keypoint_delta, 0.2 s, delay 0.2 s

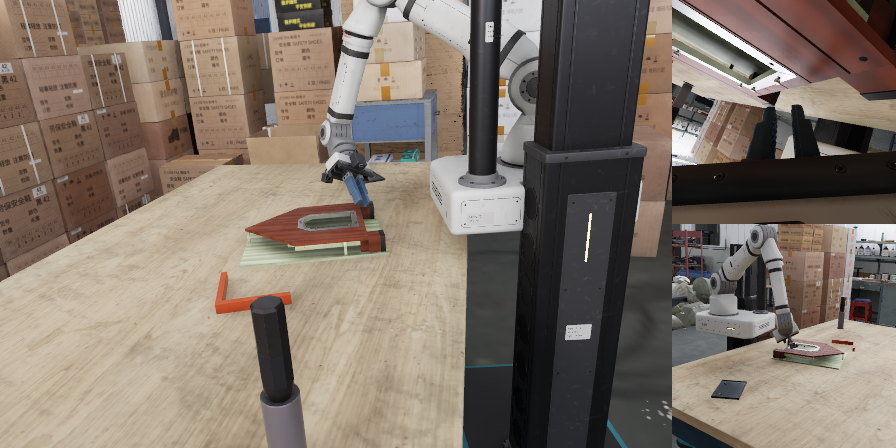R 32 351 1108, 23 58 -78, 73 43 53, 14. Base. Camera 427, -3 34 94, 100 8 0

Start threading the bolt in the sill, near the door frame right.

R502483483535525526499537543 B500500500
